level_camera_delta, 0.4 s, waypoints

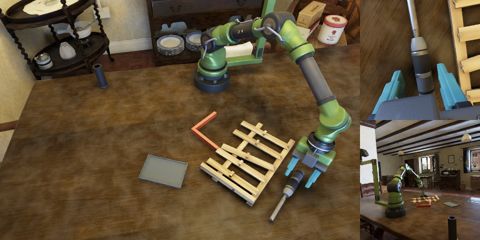R 342 700 379, -20 95 -24, -76 0 65, 54. Camera 1508, -3 74 67, 100 4 0

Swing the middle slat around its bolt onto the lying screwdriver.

R494490503501484499472
